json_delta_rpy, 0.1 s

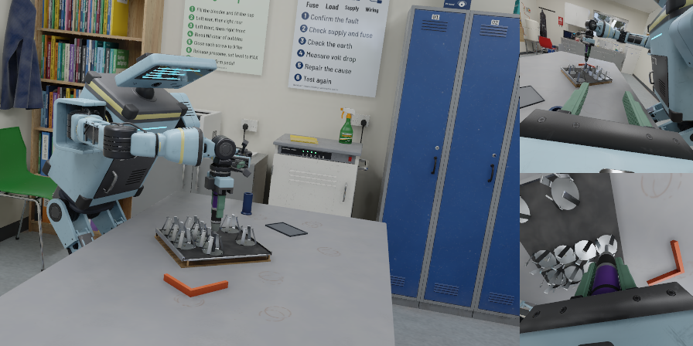R 595 -194 162, 1 1 -100, 81 -58 0, 33. L 286 403 191, 24 -97 1, -97 -24 0, 62. Base. Camera 1483 -1686 649, -44 88 -20, 88 47 11

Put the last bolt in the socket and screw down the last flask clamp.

{"right": {"position": {"x": 0.0, "y": 0.5, "z": -0.5}, "grip": 0.00}}
